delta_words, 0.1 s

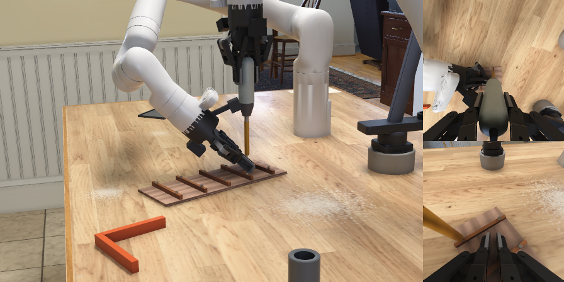R 58 418 1329, 73 68 4, 5 0 -100, 10. L 69 232 1380, 0 100 0, 84 0 55, 36. Camera 450, -1 27 96, 100 3 0

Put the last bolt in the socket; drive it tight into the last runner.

R down 5 away 1 tipaway 0 L up 1 tipaway 0 close 10
